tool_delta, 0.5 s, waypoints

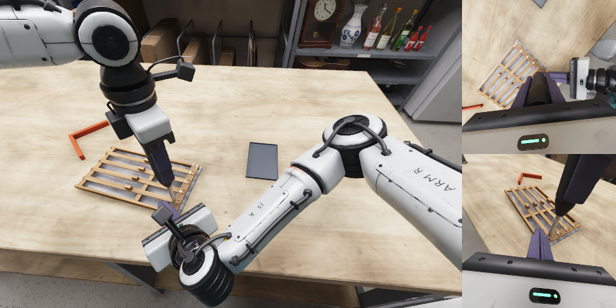R -165 464 240, -51 54 67, 79 0 61, 1. L -143 341 263, 0 100 0, 61 0 -79, 36. Base. Camera 502, 0 74 67, 100 0 0

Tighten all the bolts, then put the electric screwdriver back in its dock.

R497500501500499500505 L499499504500500500491 B500500500
